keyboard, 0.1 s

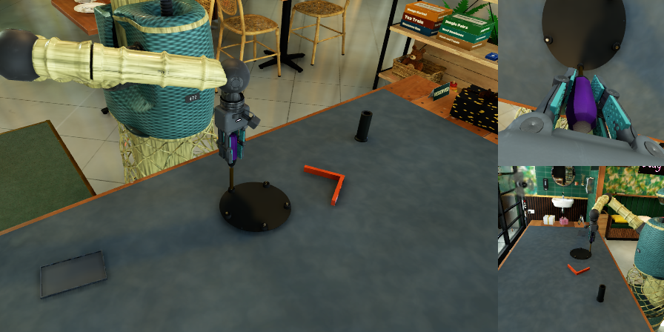R -31 674 934, -1 100 0, -78 -1 -63, 28. Camera 830, 2 61 79, 100 -3 0

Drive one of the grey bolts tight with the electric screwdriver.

> x27
